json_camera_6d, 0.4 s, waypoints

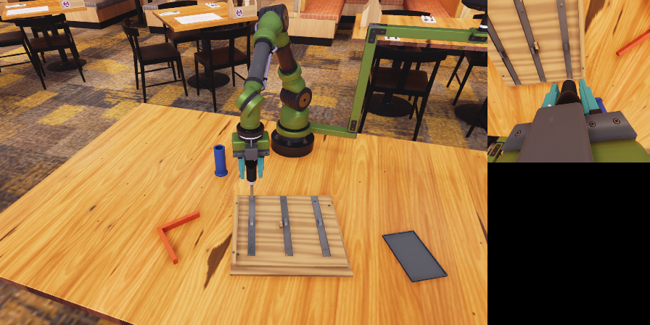R 21 28 887, 3 78 62, -100 5 -1, 39. Camera 720, -2 -80 -60
{"arm": {"position": [0.021, 0.028, 0.887], "rotation": [0.043, 0.620, -0.783, -0.999, 0.050, -0.015], "gripper": 0.039}}

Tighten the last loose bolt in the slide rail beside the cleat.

{"arm": {"position": [0.021, 0.027, 0.888], "rotation": [0.042, 0.609, -0.792, -0.999, 0.048, -0.017], "gripper": 0.029}}
